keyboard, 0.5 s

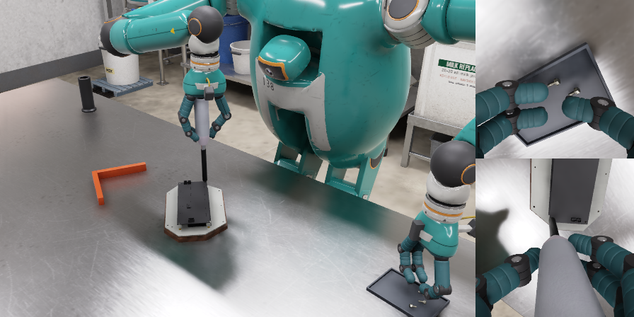R -79 453 977, -6 100 -1, -97 -6 -23, 18, tips 0 -17 143, 12 19 145, -12 16 145. L 304 587 634, -8 100 -4, 15 -3 -99, 10, tips 0 15 130, 12 -13 131, -12 -13 131. Base. Camera 608, 0 47 88, 100 1 0

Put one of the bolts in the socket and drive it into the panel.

R> f8 w1 x15 L> x1
